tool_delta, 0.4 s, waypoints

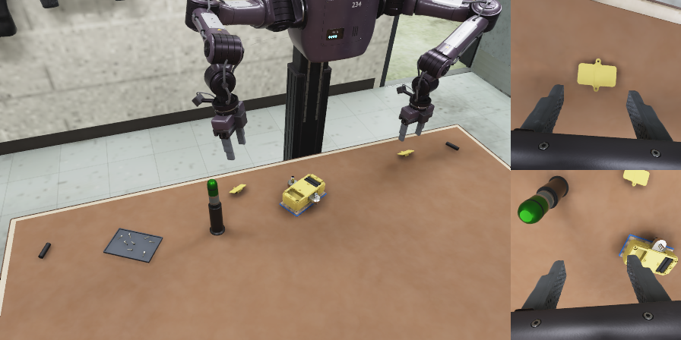R -59 700 914, 16 99 -6, 37 -1 93, 66. L 555 880 1221, 0 100 1, 90 0 44, 67. Base. Camera 1736, -1 65 76, 100 1 0

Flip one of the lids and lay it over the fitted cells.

R500500500 L499502577500499501500 B500500500
